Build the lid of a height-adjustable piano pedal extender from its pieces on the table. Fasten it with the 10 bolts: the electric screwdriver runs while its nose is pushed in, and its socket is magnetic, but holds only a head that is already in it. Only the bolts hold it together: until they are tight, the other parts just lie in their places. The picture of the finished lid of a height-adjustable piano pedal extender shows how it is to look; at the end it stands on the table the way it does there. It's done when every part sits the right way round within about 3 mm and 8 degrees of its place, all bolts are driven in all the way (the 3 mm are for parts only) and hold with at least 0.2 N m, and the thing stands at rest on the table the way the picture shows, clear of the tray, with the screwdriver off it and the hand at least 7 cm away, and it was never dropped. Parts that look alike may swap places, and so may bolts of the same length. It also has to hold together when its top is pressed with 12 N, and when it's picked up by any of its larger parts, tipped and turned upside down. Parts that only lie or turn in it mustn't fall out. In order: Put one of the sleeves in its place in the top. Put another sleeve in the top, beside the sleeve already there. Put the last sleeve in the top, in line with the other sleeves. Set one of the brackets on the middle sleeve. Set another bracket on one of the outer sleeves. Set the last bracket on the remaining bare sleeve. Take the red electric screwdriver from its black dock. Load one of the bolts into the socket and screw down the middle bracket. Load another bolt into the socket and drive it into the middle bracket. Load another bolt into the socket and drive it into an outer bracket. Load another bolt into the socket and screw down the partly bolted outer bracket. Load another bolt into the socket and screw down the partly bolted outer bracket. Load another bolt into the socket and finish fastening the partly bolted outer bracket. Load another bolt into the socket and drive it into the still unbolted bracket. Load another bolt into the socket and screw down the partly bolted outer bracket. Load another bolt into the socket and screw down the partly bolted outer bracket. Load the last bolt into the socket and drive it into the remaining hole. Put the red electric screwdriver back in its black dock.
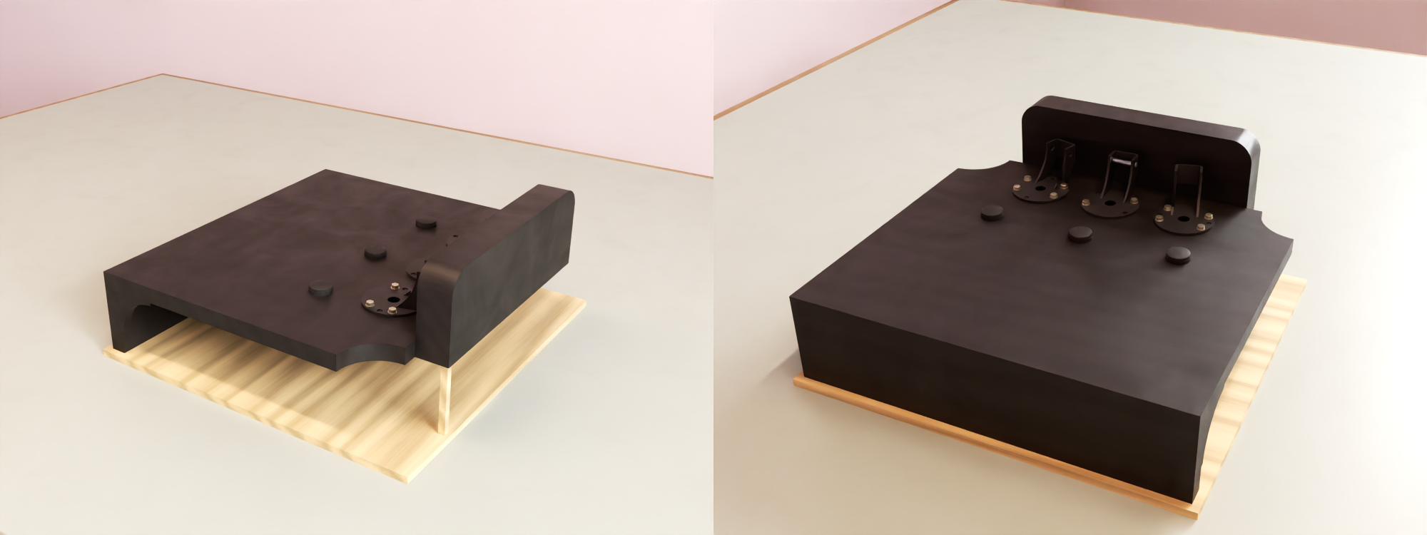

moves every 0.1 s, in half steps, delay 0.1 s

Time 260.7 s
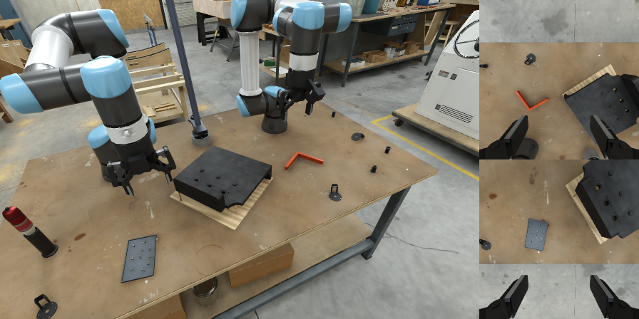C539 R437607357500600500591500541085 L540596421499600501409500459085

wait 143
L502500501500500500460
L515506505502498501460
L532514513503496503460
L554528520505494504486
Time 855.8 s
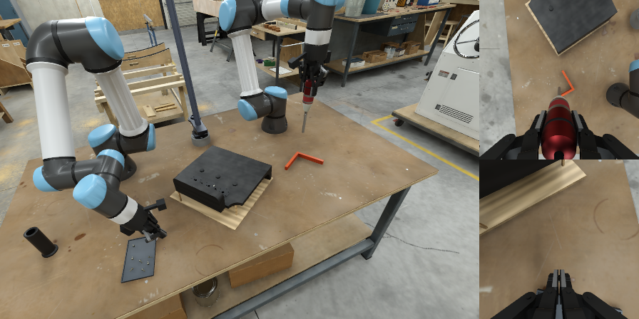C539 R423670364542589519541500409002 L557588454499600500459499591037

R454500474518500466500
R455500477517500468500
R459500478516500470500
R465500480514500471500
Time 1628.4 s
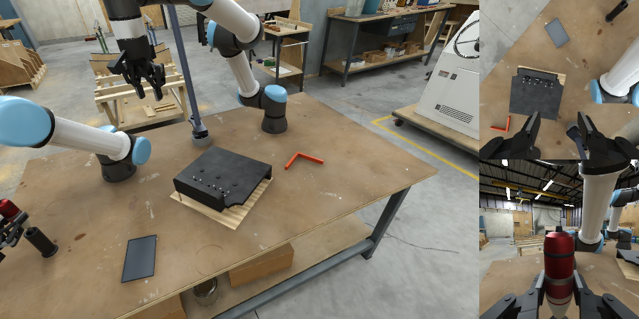C539 R328637360510499599599500490037 L430570415501600501407500536055

R500528500
R500518500
R498512499
R499510502
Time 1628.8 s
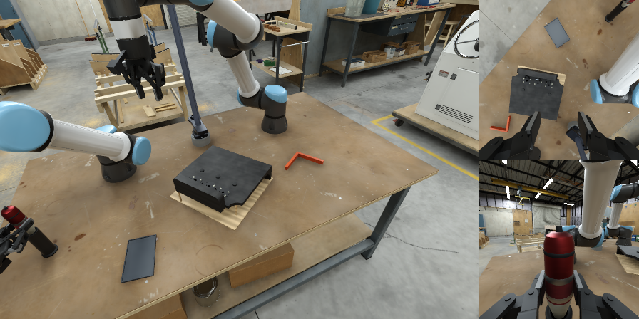C539 R328642360511500599599500489037 L430570415501600501407500536055

R499510504
R501510504
R500512506
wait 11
R500512506500500500525
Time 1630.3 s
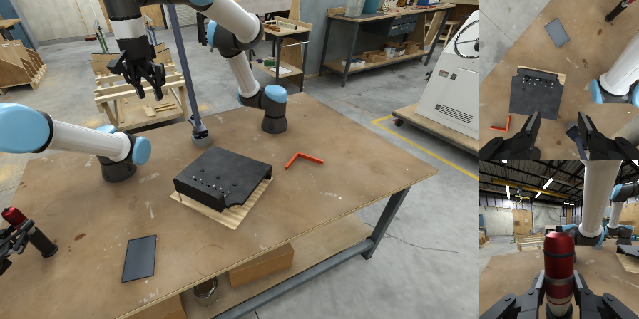C539 R328643360510500599599500490037 L430570415501600501407500536055

hold
R500508506502500501500
R500500500
hold
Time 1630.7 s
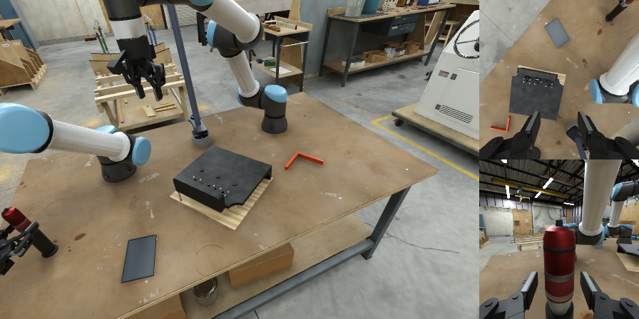C539 R328644360510500599599500490062 L430570415501600501407500536055

hold
R500500494
R498500480
R495500463
R495500444
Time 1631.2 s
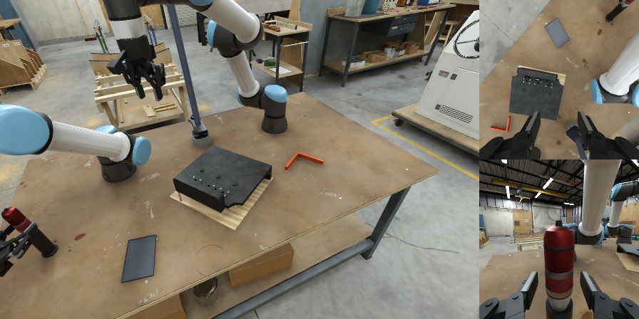C539 R327644357510500599599500490062 L430570415501600501407500536055

R494500435
R493502430
R493502432
R494502435
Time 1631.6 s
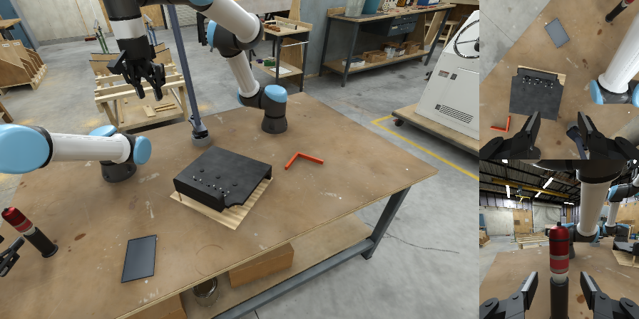C539 R326644343510501599599500490062 L430570415501600501407500536055

R496502448
R498502461
R497502476
R497500489
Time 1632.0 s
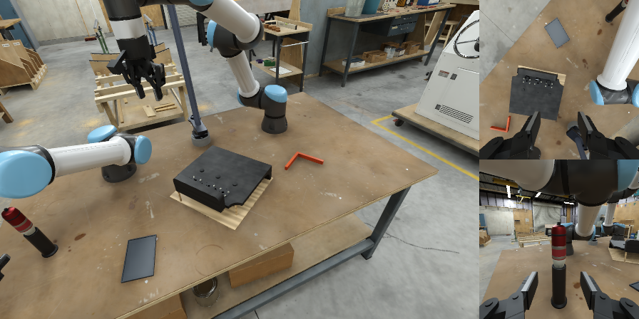C539 R325645333510501599599500490062 L430570415501600501407500536055

R499500497
hold
hold
hold
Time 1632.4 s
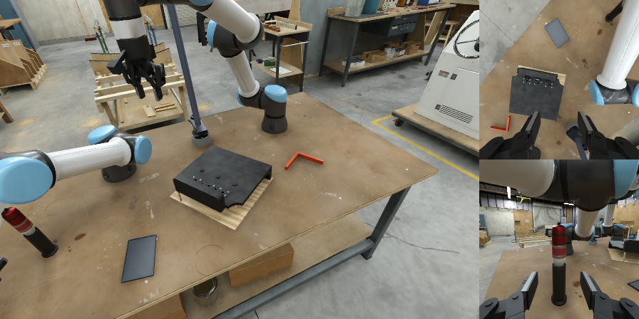C539 R325645332510500599599500490062 L430570415501600501407500536055

hold
hold
hold
hold
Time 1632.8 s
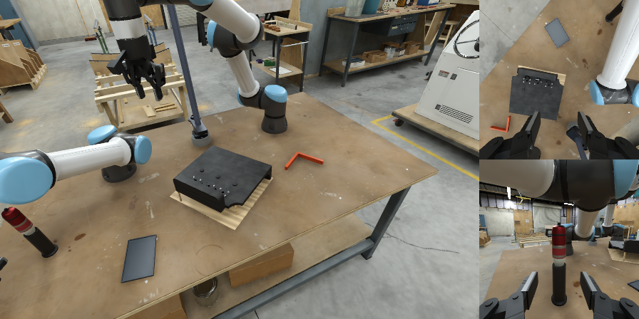C539 R325645332510500599599500490062 L430570415501600501407500536055

hold
hold
hold
hold
